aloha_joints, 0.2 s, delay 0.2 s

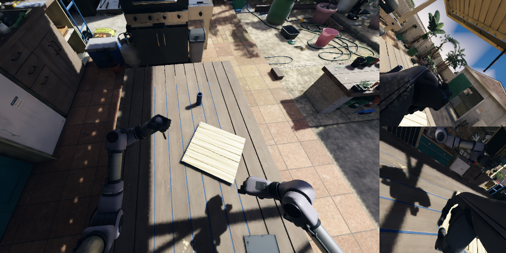R joints -28 46 136 65 -69 -44, 275 -269 859, -1 1 -100, 30 95 0, 7, tips 15 31 108, 22 62 110, 5 44 74, -11 40 66, -27 38 59. L joints 17 12 97 102 -70 23, 514 75 1065, -35 -93 11, -94 34 -8, 0, tips 35 -63 103, 21 -37 69, 5 -36 68, -11 -32 63, -26 -33 57. Torso joints 552. Base. Head 0 60. Camera 226 0 1568, 50 0 -87, 0 -100 0
[0.292, 0.203, 1.697, 1.782, -1.224, 0.399, 0.00, 0.035, -0.063, 0.103, 0.021, -0.037, 0.069, 0.005, -0.036, 0.068, -0.011, -0.032, 0.063, -0.026, -0.033, 0.057, -0.495, 0.805, 2.374, 1.130, -1.202, -0.775, 0.08, 0.015, 0.031, 0.108, 0.022, 0.062, 0.110, 0.005, 0.044, 0.074, -0.011, 0.040, 0.066, -0.027, 0.038, 0.059, 0.552, 0.000, 0.000, 0.000, -0.001, 1.048]

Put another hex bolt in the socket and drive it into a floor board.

[0.295, 0.199, 1.697, 1.777, -1.225, 0.399, 0.00, 0.034, -0.065, 0.102, 0.018, -0.045, 0.056, 0.009, -0.044, 0.058, -0.009, -0.044, 0.055, -0.025, -0.042, 0.048, -0.495, 0.813, 2.373, 1.135, -1.194, -0.775, 0.07, 0.015, 0.030, 0.108, 0.022, 0.062, 0.110, 0.005, 0.044, 0.074, -0.011, 0.040, 0.066, -0.027, 0.038, 0.059, 0.552, -0.111, -0.036, 0.166, -0.002, 1.048]
